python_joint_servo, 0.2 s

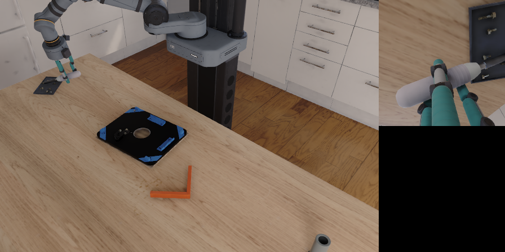R joints 34 5 58 75 -30 62 -117, 491 -401 809, -19 -9 -98, 92 -35 -14, 45. Torso joints 731. Base. Camera 1131 963 1651, -57 -52 -64, -67 74 0
arm.servo_j([0.595, 0.083, 1.012, 1.309, -0.526, 1.082, -2.034])
arm.gripper.move(0.045)
torso.move(0.731)
base.move(0.000, 0.000, 0.000)

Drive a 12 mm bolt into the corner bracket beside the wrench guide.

arm.servo_j([0.590, 0.086, 0.999, 1.332, -0.524, 1.073, -2.021])
arm.gripper.move(0.030)
